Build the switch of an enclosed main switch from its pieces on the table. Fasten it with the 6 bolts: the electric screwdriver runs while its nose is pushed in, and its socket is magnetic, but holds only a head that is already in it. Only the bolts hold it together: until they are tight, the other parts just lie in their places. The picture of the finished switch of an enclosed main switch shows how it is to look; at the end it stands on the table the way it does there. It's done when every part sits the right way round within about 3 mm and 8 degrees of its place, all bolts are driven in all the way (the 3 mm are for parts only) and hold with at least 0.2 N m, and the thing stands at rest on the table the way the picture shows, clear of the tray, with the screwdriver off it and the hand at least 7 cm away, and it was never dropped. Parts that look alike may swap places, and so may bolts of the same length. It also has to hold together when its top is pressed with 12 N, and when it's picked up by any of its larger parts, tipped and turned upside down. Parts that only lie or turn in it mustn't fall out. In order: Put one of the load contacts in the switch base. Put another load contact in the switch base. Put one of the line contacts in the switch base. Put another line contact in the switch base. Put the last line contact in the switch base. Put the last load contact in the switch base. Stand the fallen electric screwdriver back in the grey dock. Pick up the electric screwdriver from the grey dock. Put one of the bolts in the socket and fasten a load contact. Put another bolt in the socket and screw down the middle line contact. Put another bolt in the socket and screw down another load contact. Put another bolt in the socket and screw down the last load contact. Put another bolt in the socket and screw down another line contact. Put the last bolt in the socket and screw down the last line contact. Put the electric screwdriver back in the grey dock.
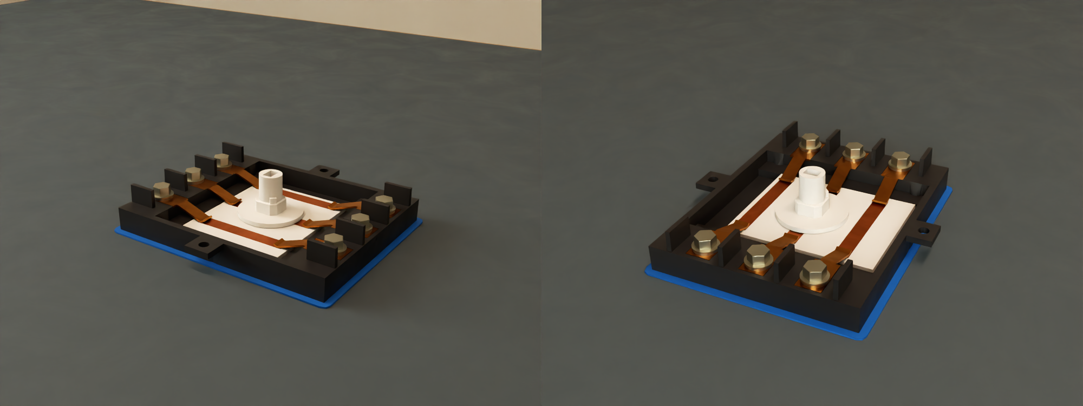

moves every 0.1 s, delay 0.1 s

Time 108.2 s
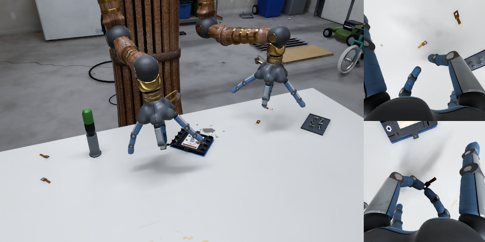C534 R487657448519597486502486401007t500486662i627500672m500513661r379500674e434595554 L594652519500600500541500591033t500527679i646500658m500474679r354500657e533596602

R495499505e482503498
R496501506
R497501505
R498500503500501499500e477501491
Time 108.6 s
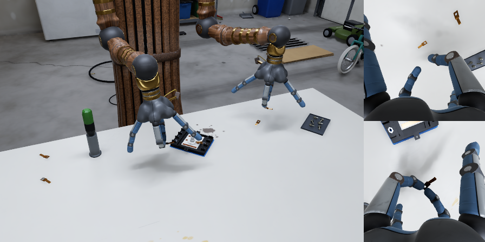C534 R486657449519597485501485401007t500486662i627500672m500513661r379500674e426596553 L594652519500600500541500591033t500527679i646500658m500474679r354500657e533596602

R498499502
R496500503500500499500e467500485
R496500506
R493501507499500498500
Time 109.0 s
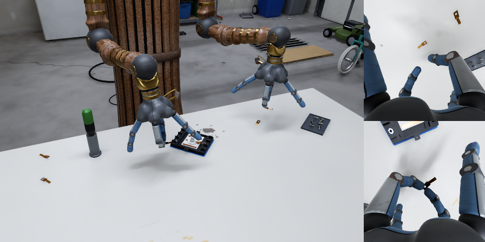C534 R485657450519597484500484401007t500486662i627500672m500513661r379500674e411596546 L594652519500600500541500591033t500527679i646500658m500474679r354500657e533596602

R492501507499501497500e471497495
R492502507499501498500e482498502
R494502506499501498500e489499504
R494502506e492500506
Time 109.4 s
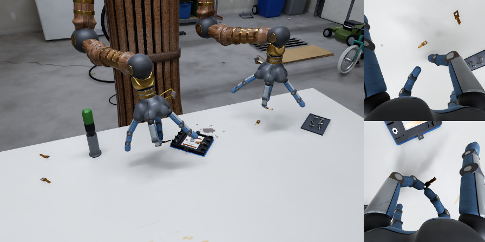C534 R483658453522596482497482402007t500486662i627500672m500513661r379500674e400595546 L594652519500600500541500591033t500527679i646500658m500474679r354500657e533596602

R494502505499500498500e494500508
R494502505499500498500e496500509
R494503505499500499500e497501509
R494503506499500499500e496501509
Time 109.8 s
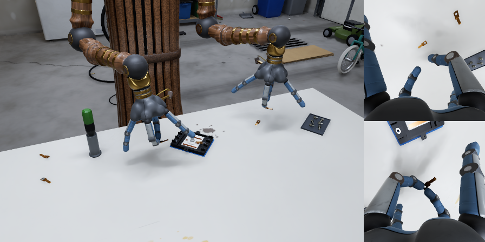C534 R480659455524595480497481402007t500486662i627500672m500513661r379500674e397594549 L594652519500600500541500591033t500527679i646500658m500474679r354500657e533596602

R494503506499501498500e496500510
R494504507499501498500e496500511
R495504508499501499500e496500511
R495504508499501499500e496500511
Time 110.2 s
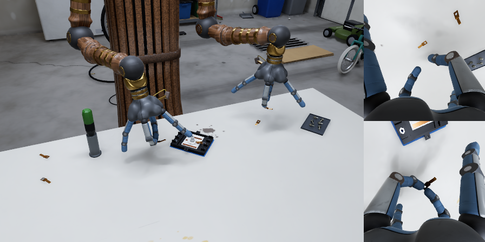C534 R478661457526594478495479402007t500486662i627500672m500513661r379500674e394594554 L594652519500600500541500591033t500527679i646500658m500474679r354500657e533596602

R495505508498500498500e495499513
R494505509498500498500e495499514
R495505510499501498500e496499514
R496505511499501498500e496499514
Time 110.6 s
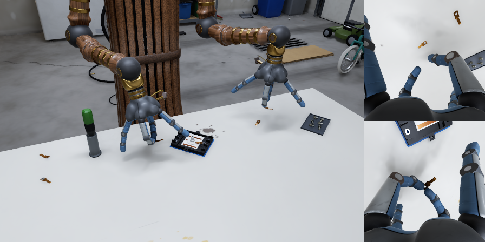C534 R476663461528593476493477403007t500486662i627500672m500513661r379500674e391594560 L594652519500600500541500591033t500527679i646500658m500474679r354500657e533596602

R495505511499501499500e496499514
R495505512498501499500e496499515
R497506513498501498500e497499517
R497506513499501498500e498498517
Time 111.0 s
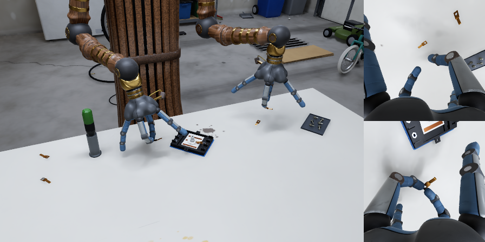C534 R474666466530591473491474404007t500486662i627500672m500513661r379500674e389593567 L594652519500600500541500591033t500527679i646500658m500474679r354500657e533596602

R496506514499501498500e498498517
R497505514e499498517
R497505514498501499500e500498518
R498506515498501498500e500497519
